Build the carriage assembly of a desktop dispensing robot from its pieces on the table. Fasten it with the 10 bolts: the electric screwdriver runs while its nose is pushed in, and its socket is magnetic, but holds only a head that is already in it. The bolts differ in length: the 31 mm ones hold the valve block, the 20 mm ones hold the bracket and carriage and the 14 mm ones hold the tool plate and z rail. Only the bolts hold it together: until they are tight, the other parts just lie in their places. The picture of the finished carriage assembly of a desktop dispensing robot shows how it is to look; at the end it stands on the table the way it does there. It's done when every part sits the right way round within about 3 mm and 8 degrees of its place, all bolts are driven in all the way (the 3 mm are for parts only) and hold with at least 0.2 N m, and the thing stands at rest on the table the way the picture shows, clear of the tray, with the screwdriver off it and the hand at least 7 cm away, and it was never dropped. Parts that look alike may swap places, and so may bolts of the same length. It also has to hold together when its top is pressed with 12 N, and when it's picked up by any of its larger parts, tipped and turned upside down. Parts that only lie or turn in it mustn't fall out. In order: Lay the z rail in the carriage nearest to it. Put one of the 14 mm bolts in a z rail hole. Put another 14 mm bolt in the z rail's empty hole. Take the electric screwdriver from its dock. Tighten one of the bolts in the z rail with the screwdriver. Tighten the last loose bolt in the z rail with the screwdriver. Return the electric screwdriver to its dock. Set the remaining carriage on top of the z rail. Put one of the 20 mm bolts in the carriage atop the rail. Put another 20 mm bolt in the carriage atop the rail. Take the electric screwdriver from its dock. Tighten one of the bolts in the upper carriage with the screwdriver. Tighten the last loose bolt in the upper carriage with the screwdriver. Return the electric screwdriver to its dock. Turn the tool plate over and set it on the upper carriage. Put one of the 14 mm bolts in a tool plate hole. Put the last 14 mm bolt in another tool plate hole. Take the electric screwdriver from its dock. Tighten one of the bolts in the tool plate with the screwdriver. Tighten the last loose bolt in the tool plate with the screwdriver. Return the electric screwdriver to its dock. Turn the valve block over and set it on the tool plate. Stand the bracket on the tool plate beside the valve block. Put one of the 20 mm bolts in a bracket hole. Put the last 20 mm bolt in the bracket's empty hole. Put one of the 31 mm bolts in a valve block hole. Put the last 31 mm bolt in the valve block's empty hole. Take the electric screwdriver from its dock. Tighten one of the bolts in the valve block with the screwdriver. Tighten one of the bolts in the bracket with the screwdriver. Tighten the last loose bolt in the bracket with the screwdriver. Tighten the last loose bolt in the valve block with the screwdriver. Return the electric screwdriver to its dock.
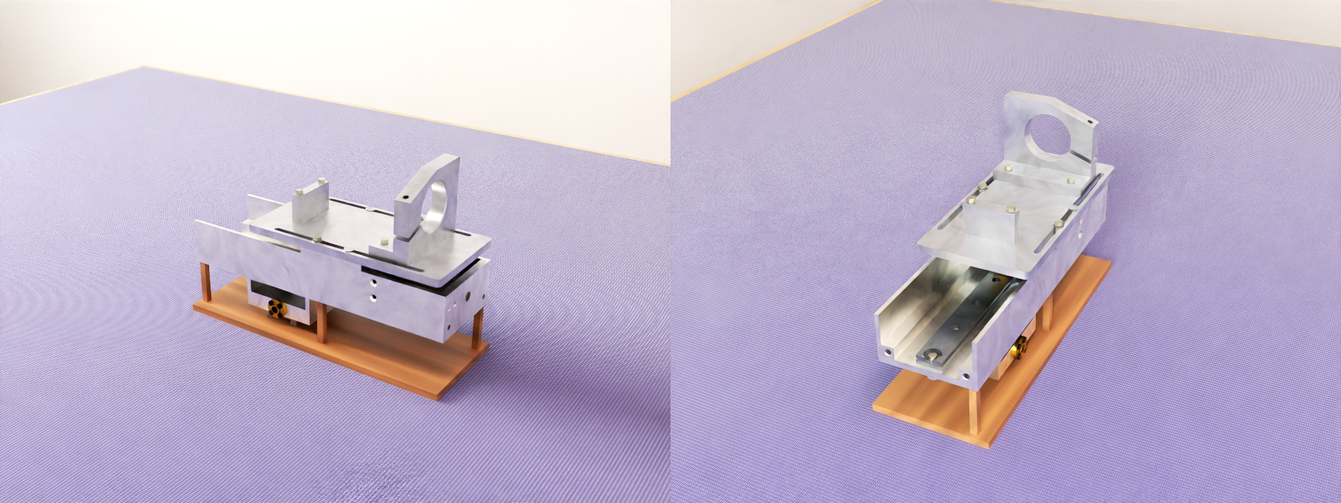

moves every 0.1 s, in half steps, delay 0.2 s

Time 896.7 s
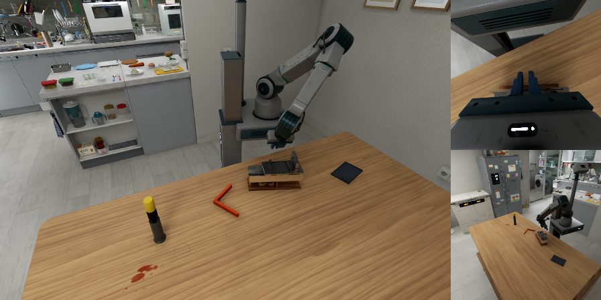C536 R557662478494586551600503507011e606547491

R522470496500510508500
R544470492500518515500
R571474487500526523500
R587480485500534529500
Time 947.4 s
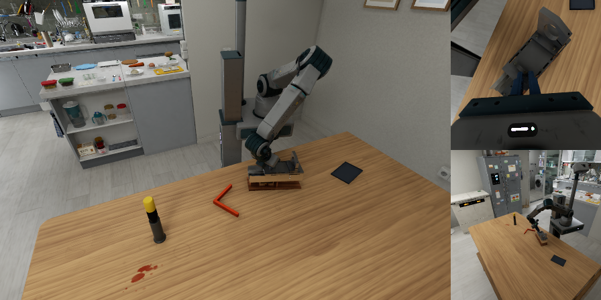C536 R549669452537581545575502434011e580560465

R497460449
R496474433
R494492431
R496506445
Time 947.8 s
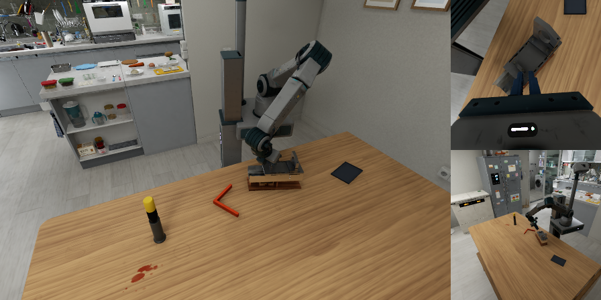C536 R549660447537581545575502434011e579557467

R497518468
R500518485
R501512496
hold
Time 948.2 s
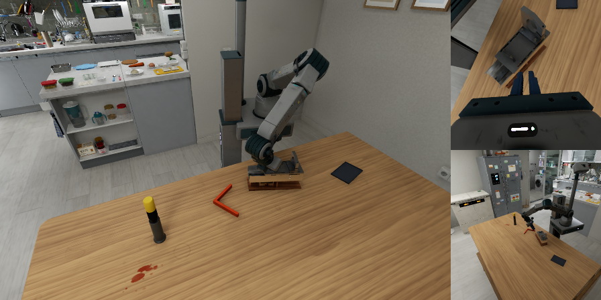C536 R548661436537581545575503434011e577563462

hold
hold
hold
B498500499
R498500501 B491500496
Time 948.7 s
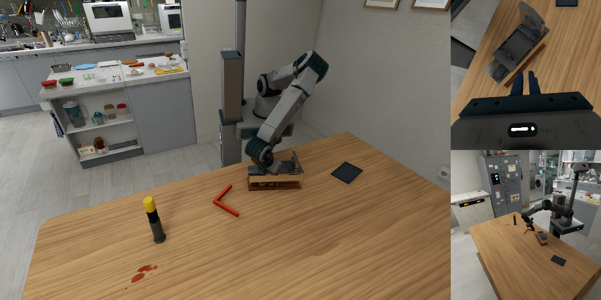C536 R548662435537581545575502434011e576564462

R492500500500502500500 B479500491
R483500498500504500500 B464500485
R479500497499506498500 B452501479
R479500497 B442501475
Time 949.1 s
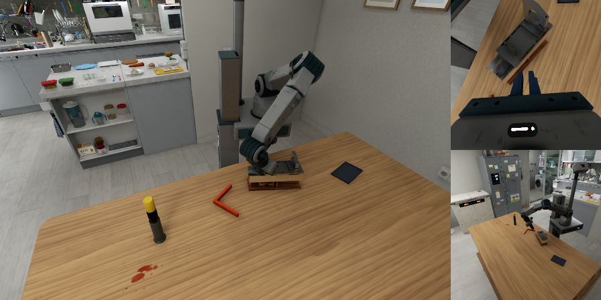C536 R541662434538581544574503432011e572564461

R479500499500504500500 B437502472
R485500500 B434502473
R492500500500502500500 B435502472
R500500500 B438501476
